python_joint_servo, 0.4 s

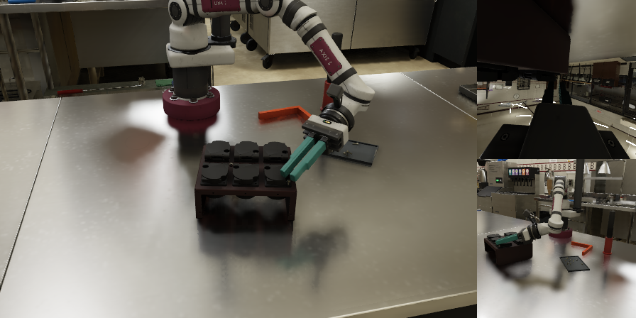R joints -35 73 60 -103 91 -77, 564 115 105, 56 -76 -33, 81 59 0, 10. Camera 1201 -133 531, -84 19 -51, 22 98 1
arm.servo_j([-0.607, 1.267, 1.041, -1.796, 1.591, -1.339])
arm.gripper.move(0.010)

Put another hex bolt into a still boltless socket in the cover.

arm.servo_j([-0.620, 1.234, 1.054, -1.758, 1.600, -1.325])
